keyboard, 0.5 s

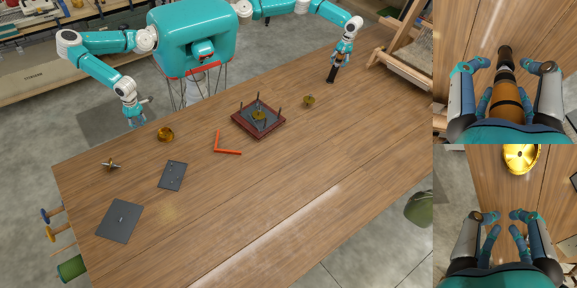R -361 956 870, 0 100 0, -25 0 -97, 24, tips 0 -19 123, 19 0 123, 0 19 123, -19 0 123. L 685 942 1327, 0 100 1, -95 0 -31, 67, tips 0 41 123, 40 0 123, 0 -40 123, -40 0 123. Base. Camera 1845, 0 79 62, 100 0 0

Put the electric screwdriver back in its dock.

L> d2 r27 w1 k1 z3
